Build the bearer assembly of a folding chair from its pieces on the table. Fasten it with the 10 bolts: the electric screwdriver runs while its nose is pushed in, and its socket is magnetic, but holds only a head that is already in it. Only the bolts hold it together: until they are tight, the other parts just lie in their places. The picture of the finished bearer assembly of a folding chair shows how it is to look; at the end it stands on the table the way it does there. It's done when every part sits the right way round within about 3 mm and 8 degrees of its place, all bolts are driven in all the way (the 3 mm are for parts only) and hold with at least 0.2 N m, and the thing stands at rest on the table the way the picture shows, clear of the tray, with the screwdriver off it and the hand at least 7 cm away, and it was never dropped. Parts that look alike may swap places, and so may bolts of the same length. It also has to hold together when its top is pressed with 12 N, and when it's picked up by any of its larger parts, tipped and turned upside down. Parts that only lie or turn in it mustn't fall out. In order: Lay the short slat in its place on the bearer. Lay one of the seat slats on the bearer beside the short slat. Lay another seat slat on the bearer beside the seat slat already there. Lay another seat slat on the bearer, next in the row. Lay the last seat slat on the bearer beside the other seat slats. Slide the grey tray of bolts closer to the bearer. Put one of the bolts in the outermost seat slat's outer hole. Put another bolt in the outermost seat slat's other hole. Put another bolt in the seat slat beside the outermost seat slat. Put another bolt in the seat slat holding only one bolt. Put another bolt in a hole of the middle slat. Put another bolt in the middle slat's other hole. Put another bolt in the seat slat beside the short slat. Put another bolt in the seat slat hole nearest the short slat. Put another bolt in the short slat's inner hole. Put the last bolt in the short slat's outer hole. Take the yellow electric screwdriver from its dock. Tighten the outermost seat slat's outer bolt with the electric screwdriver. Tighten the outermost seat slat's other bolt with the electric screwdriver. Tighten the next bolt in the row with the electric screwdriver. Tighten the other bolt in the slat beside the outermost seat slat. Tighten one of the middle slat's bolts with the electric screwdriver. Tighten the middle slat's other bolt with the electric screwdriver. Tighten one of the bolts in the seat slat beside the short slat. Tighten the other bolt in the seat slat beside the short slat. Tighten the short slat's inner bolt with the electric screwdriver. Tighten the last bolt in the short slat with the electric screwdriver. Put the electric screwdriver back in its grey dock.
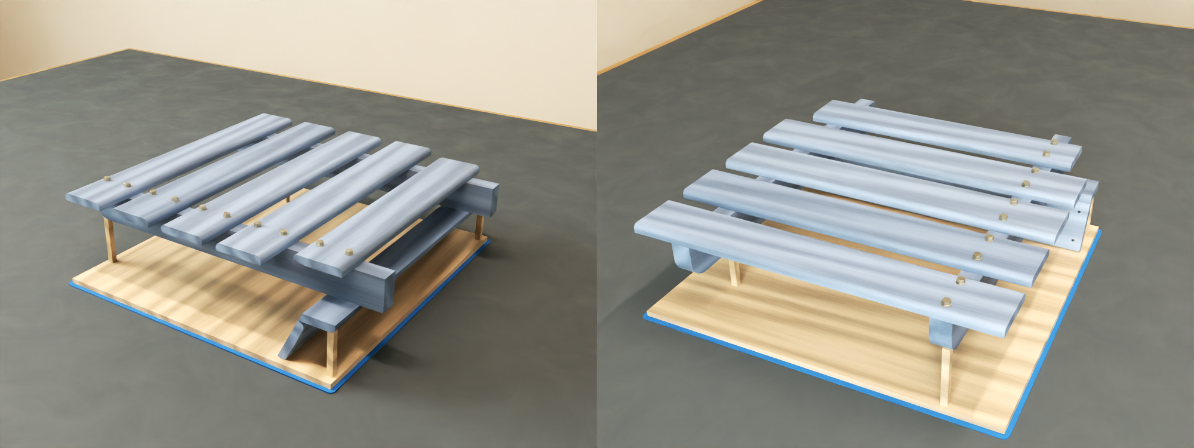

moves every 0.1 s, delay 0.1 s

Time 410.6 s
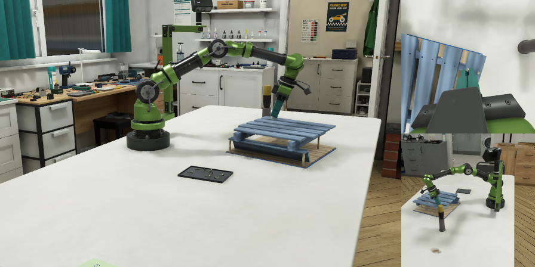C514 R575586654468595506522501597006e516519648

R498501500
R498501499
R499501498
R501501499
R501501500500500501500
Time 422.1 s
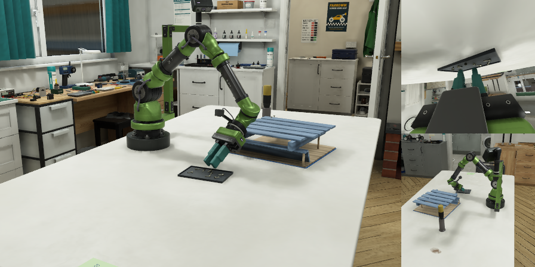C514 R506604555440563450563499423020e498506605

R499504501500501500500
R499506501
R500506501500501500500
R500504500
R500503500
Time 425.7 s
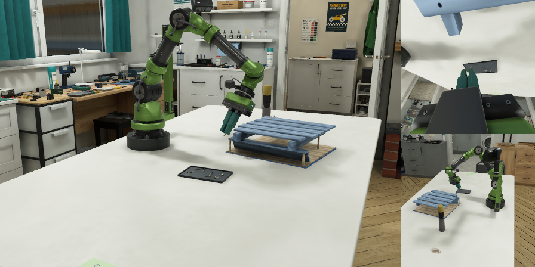C514 R522582586457587476579524444006e484491616

R526485543516491494500
R527487543516491493500e497498501
R528487542515491493500
R528488542515491492500
R529490543515490492500
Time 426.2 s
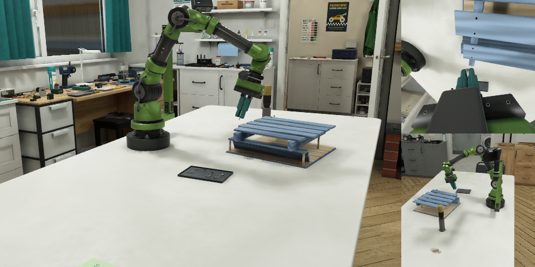C514 R537575609471596496590526466006e483490617

R530493543514490491500
R531499543514490491500
R532505542514490490500
R532511540513490490500
R532514538512491489500
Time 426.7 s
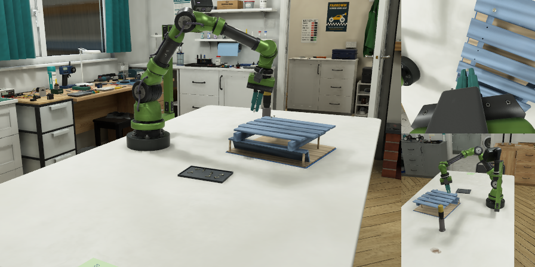C514 R554576631486598517598516490006e489494616

R531516536511491489500
R527516530510492491500
R520515522508495493500
R512513514505497495500
R505510506502498497500
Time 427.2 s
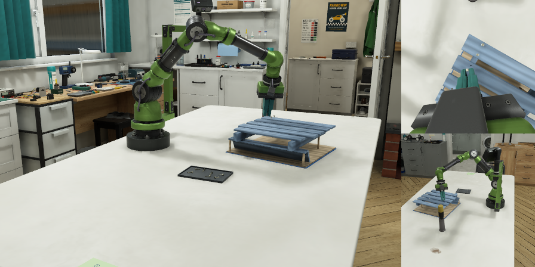C514 R567583646497595531600502503006e497501613

R501507502
R501504500
R501502500
hold
hold
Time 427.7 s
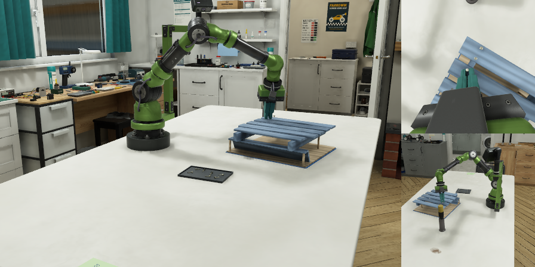C514 R567585646498595532600501504006e498502613

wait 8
R500501500
R500502500
R500503499
R501503499
hold
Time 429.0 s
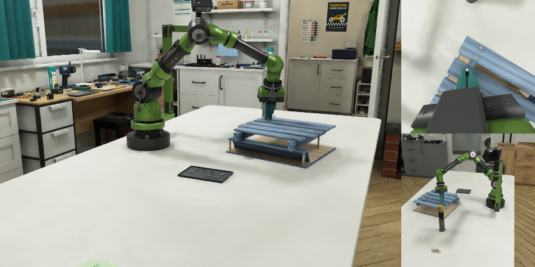C514 R567586646497595532600501504006e499502613

R501501500
R501501501
R501501502
R500500502
R498499502
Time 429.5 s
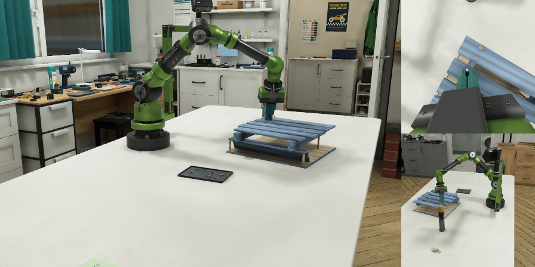C514 R568587646497595531600501504006e499502613

R498499501
R498500499
hold
R500501498
hold
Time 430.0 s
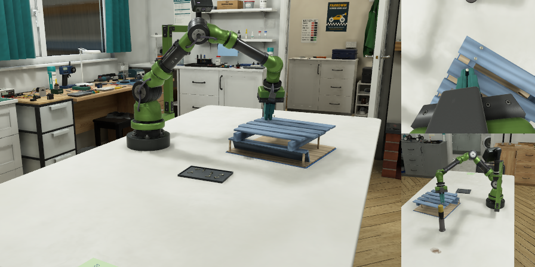C514 R567587646498595532600501504006e498502613

R500501499500500500500
R499501500
hold
R500501499
hold
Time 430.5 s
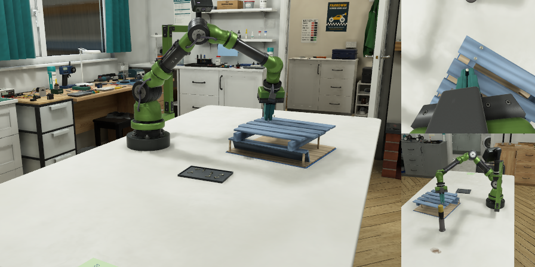C514 R567587646498595532600501504006e498502613

hold
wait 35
R499500499499500500514
R499500499499500500506
hold
hold
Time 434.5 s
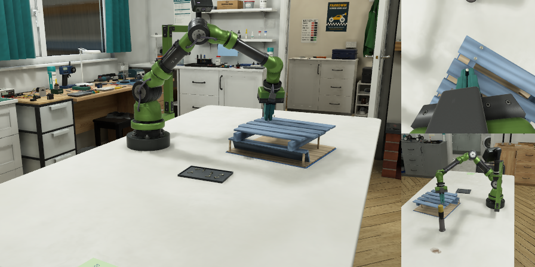C514 R567587646498595532600501504013e498502613

R500500500
hold
hold
R500498500
R500494497
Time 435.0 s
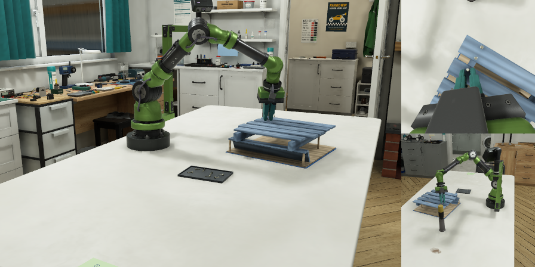C514 R567587646498595531600501504012e498502613

R498489491498501501500
R496486482495502503500
R494485471492503504500
R492485462490504505500
R490486455488505505500
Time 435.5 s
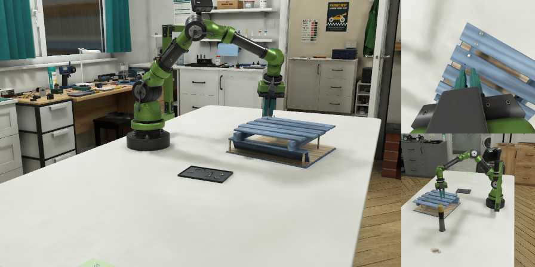C514 R564580634494598521600506499012e495498614

R489487451486505505500
R488489450486506506500
R485493452486506506508
R481498453486505505500
R478502453485505505500
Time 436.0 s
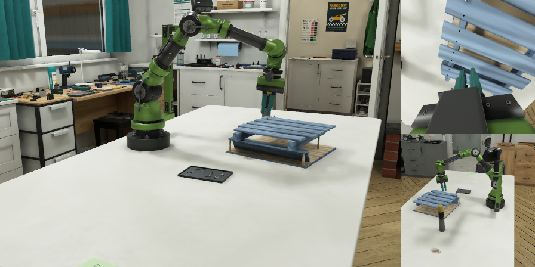C514 R557575608485599498598514486012e491495615

R477507453485505505500
R476509455485505504500
R474510456485506503500
R474509457485505503500e493498496
R476509458486505503500
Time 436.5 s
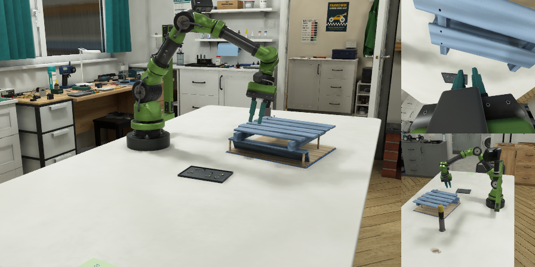C514 R543579584477593473595516472020e487493614

R475511460486505503500
R471515462485505503500
R467519465485505502500
R466522469485504502500
R466523471485504502500
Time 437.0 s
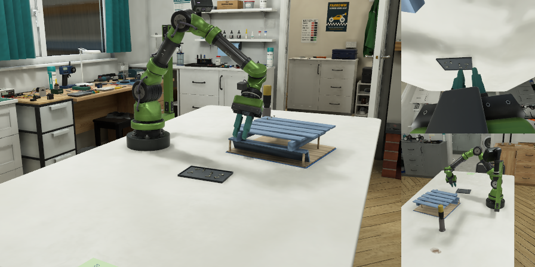C514 R527587565469582451591511460020e486493613

R466524473485504501500
R467524473485504501500
R469524474486504501500
R475522478488503501500
R483518485492502500500
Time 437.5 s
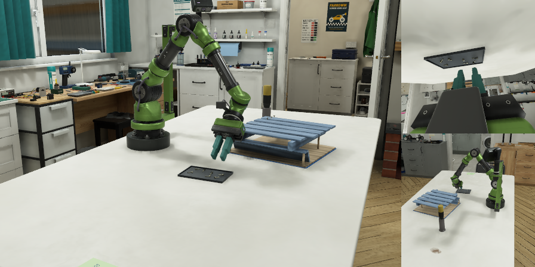C514 R510600551464566434588502453020e492498610

R490513491495501500500
R494507496
R498503499
hold
R500501500
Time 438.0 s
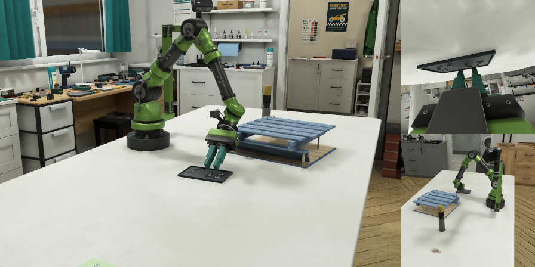C514 R507604548463563432588500452020e495501608

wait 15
R500501500500500500491
R500503501500501500500
R499505501500502500500
R499505500
R499504499
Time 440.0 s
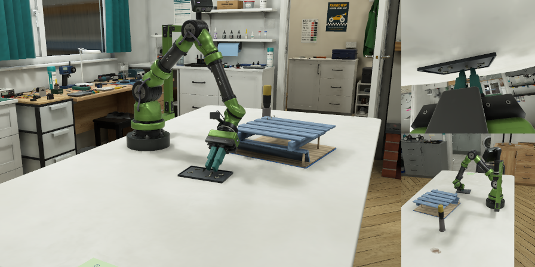C514 R507606549462563433587500451011e496502608

R500503499
R500502500
R500502500
R500502500
hold
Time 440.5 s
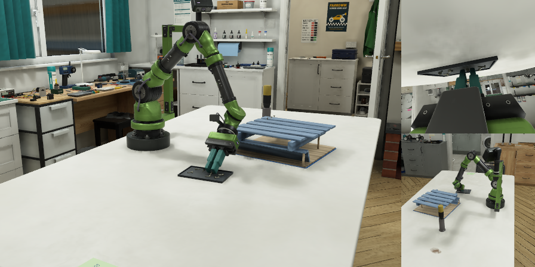C514 R507607549462563433587500451011e497503607

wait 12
R500500500500500500489
hold
hold
hold
hold
hold
hold
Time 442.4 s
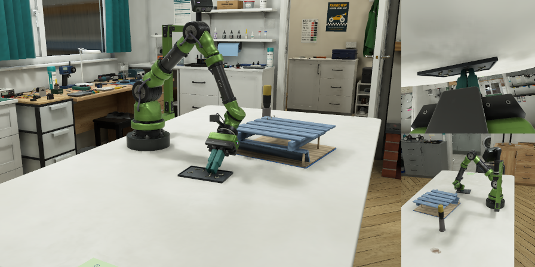C514 R507607549462563432587500451006e497503607

R500498501
R501494504502500500500
R504488510504499500500
R507482517507498500500
R510477525511497499500
R513473531514497499500
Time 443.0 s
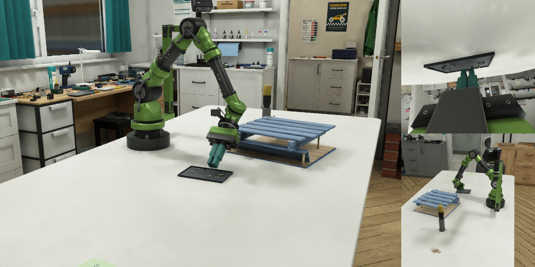C514 R509601554463568437588503453006e490496611

R515470536515496499500
R517470538516496499500
R518472540516496498500
R519475541516495498500
R521478541516494498500
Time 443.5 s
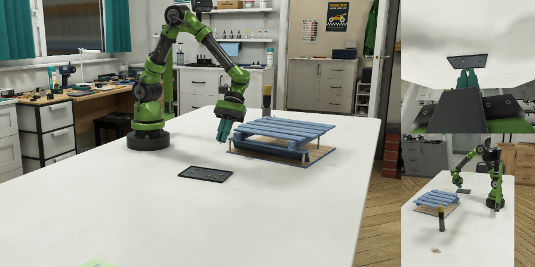C514 R518586574470585456591512462006e478487619

R523481542516495498500
R525483544516495497500
R526484545516494496500e498499500
R526486545516494496500
R526489544516495496500
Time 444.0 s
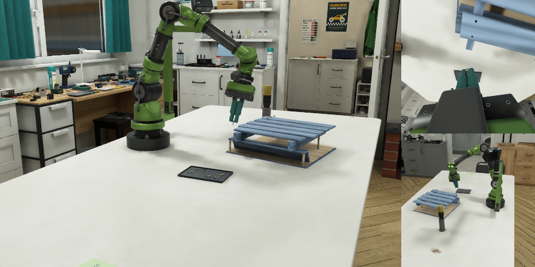C514 R531576597479596480596516476006e475486621

R526493544516494496500
R528496543515494495500
R531500542515494495500
R532505540515494494500
R533510539515494494500
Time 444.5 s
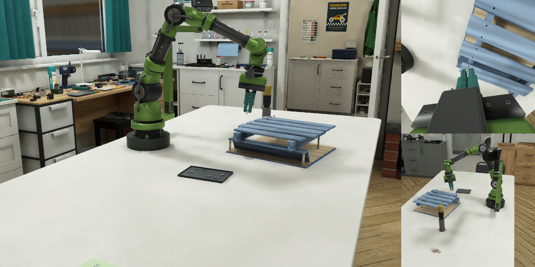C514 R546574620487599506599513491006e482489618

R532513537514495494500
R529513534513495493500
R524512528512496494500
R518513522509497495500
R511513515505498497500
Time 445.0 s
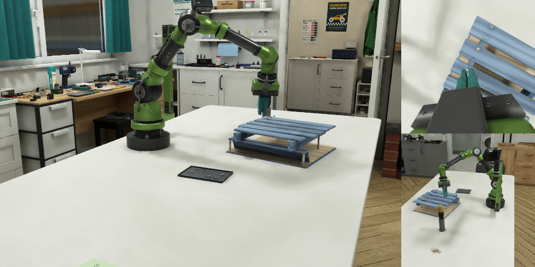C514 R561580637496596529600504503006e492497614

R505511509502499498500
R502507503501500499500
R500504500
R499503500
hold
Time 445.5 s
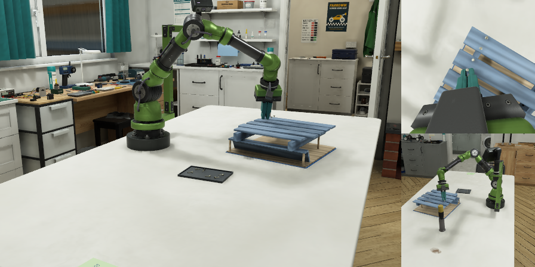C514 R563585641498595532600501504006e494498613

hold
hold
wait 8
R501502499
R501504498
R501504499
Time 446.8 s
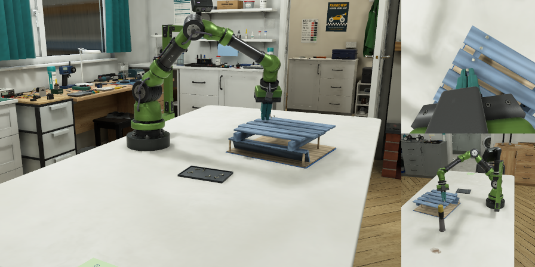C514 R563586640498595532600501504006e495499613

R501502500
R501501501
R501501501
R501502502
R500502503
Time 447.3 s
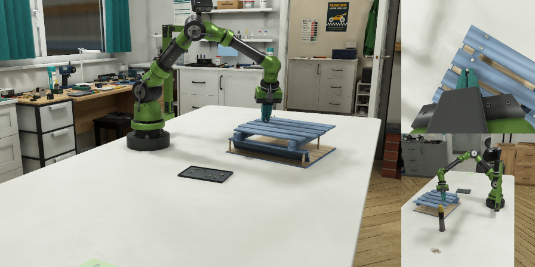C514 R564586641498595532600501504006e495499613

R499502502
R498502502
R498502500
R499501499
R500501498
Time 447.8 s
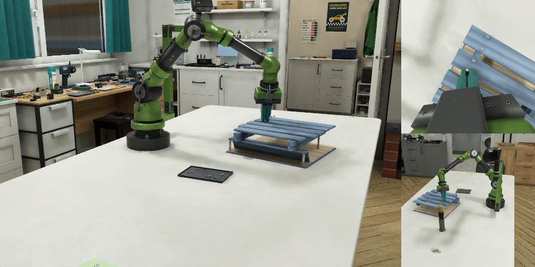C514 R563587641498595532600500504006e495499613

hold
hold
R500501500
hold
R501502500
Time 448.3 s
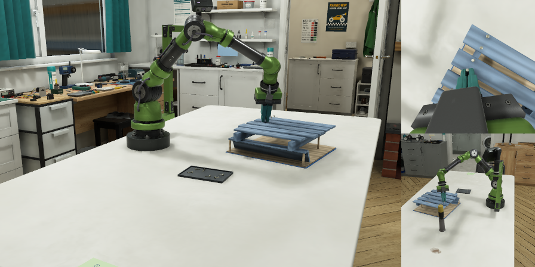C514 R564587641498595532600501504006e495499612

hold
hold
hold
hold
hold
hold
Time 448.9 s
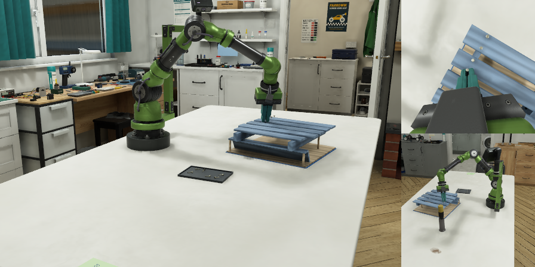C514 R564587641498595532600501504006e495500612

hold
hold
hold
hold
hold
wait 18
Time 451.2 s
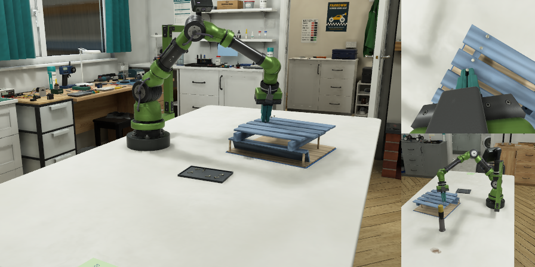C514 R564587641498595532600501504006e495500612

hold
hold
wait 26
R500502500500500500514
R500502500500500500506
hold
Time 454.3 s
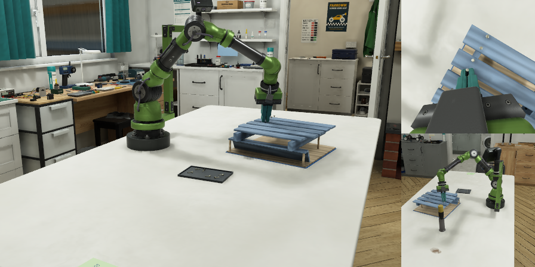C514 R563587641497595533600501504012e495500612

hold
R501501500
R500499500
R500497498
R498492494499502502500
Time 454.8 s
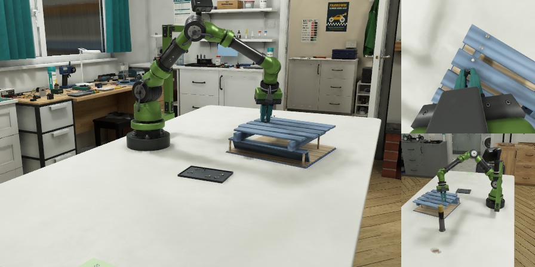C514 R564587640498595532600501504012e495499612

R496489487499506505500
R494487474498510509500
R491486462497513512500
R489486456496516514500
R488487453495518516500
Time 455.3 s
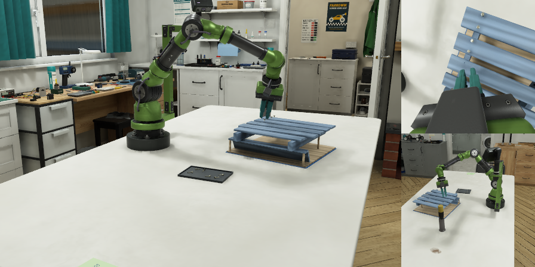C514 R559580625487595529597518484012e494499611

R487489452495519517500
R484491452494519516508
R480496453493518516500
R478501453492518516500
R476504454491518516500
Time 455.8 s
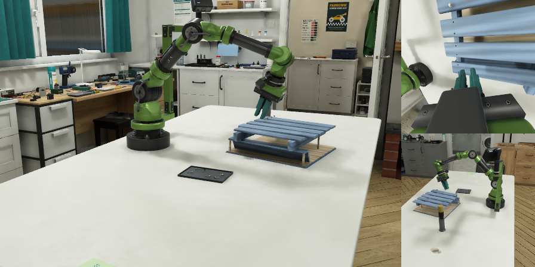C514 R550576600469591526576540449020e496503606

R474506455490517516500
R474508456490517515500
R475509457489517515500
R475510458488516515500
R475511459488516515500
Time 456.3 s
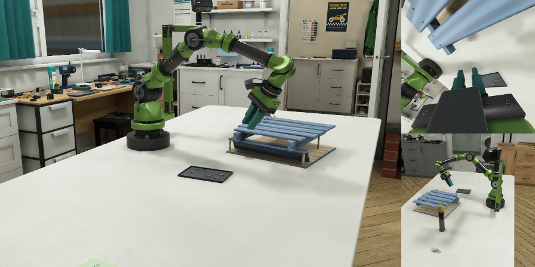C514 R536580577452585522542544421020e499509601

R472513461487516514500
R470516464486516514500
R469521467486515514500
R470524470486515514500
R470523471485514514500
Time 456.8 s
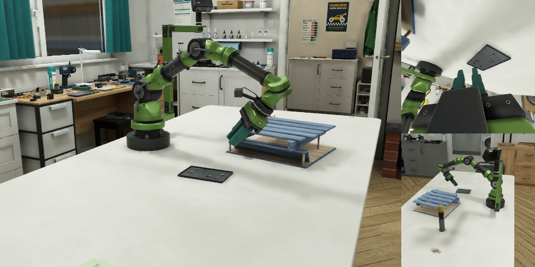C514 R520589558436575519505529404020e501519594

R471522472484513513500
R472523473484512512500
R474523475486510510500
R480520482490507508500
R487516489494504505500
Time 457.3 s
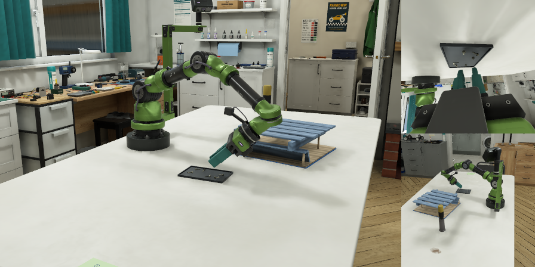C514 R506601545425564516482502402020e503529589

R494510495497502502500
R497505499
R499502500499500500500
hold
R500500500500500500500
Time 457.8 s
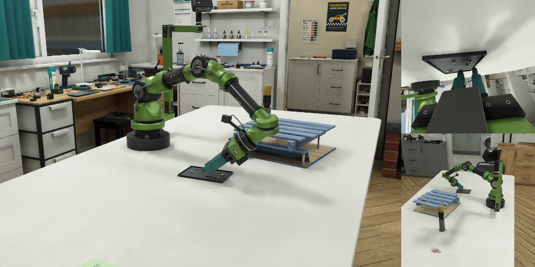C514 R504604544424563515480499402020e503531588

hold
hold
hold
hold
hold
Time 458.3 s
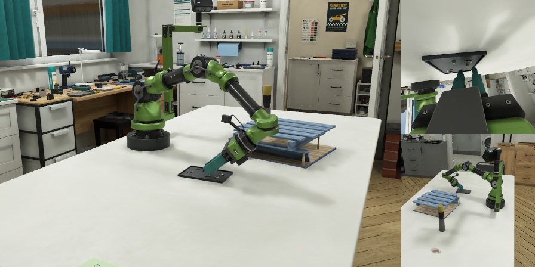C514 R504604544424563515480499402020e503531588

hold
hold
hold
hold
hold
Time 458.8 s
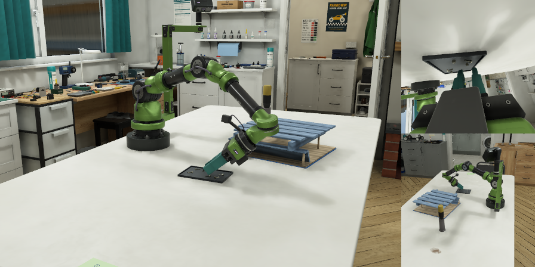C514 R504604544424563515480499402020e503531588

R500500500500500500491
R500502500500501500500
R500504500
R500506500500501500500
R500506500
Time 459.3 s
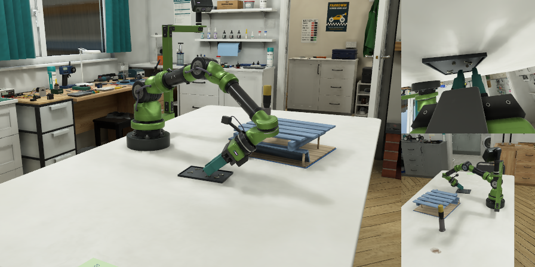C514 R504606544424563516479499402020e503532587

R500504499
R500503499
R500502500
R500502500
hold
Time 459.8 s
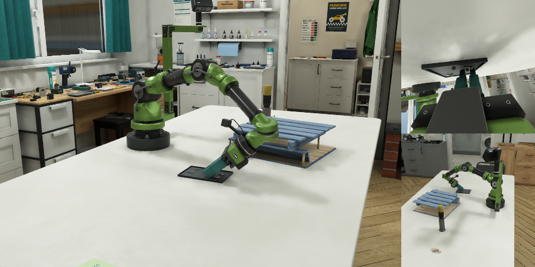C514 R504607544424563516479499402011e503534587

hold
R500501500
hold
hold
hold
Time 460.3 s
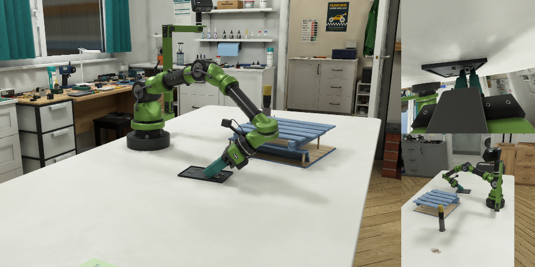C514 R504607544424563516479499402011e504534587

hold
hold
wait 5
R500501500500500500489
hold
hold
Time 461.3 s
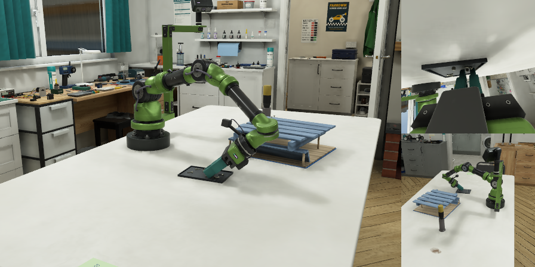C514 R504607544424563516479499402011e504534587

hold
hold
R500499501
R501496502501499499500
R503489507503498497500
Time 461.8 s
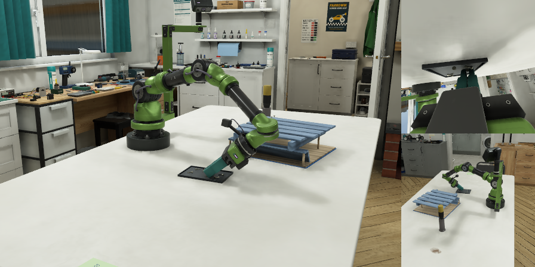C514 R504606544424563516479500402006e503533587

R506483513506496495500
R510478522510492492500e490469508
R512474529514489490500
R514471534516487488500
R516471538517486486500
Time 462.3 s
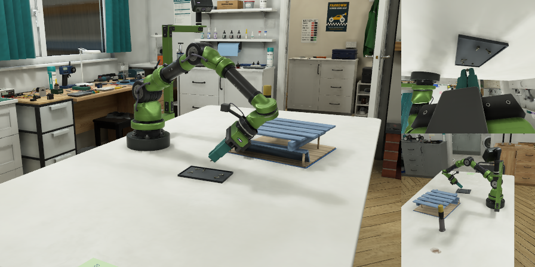C514 R510594557433572518497521402006e498516593

R517471539517484485500
R518472539516484485500
R519474540515484485500
R521477541515483485500
R523482542514482485500
